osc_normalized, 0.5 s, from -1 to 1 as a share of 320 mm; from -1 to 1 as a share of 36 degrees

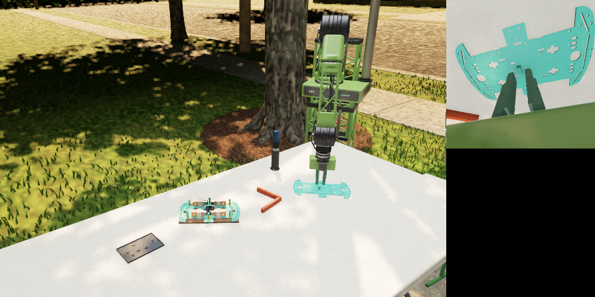R 860 213 783, 0 0 -100, -35 94 0, 19. Base. Camera 2352 596 1641, -78 -47 -41, -51 86 -2

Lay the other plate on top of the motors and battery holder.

[-0.002, -0.004, -0.064, 0.000, 0.000, 0.000, 0.64, 0.000, 0.000, 0.000]
